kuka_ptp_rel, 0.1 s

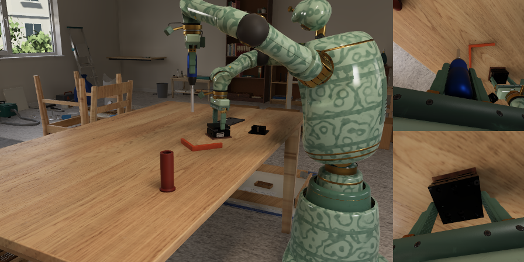R joints 109 -5 -110 73 -104 83 7, 520 76 54, 2 3 -100, 70 -71 -1, 80. L joints 150 58 -116 91 -115 131 13, 502 379 321, 0 1 -100, 50 -86 -1, 34. Torso joints 209. Base. Camera -71 1533 427, 42 -87 -25, -90 -43 0

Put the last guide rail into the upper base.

R: PTP_REL {A1 -0.30, A2 -0.37, A3 -0.13, A4 -0.95, A5 0.36, A6 0.43, A7 -0.86}
R: GRIP(69.3)
L: GRIP(0.1)
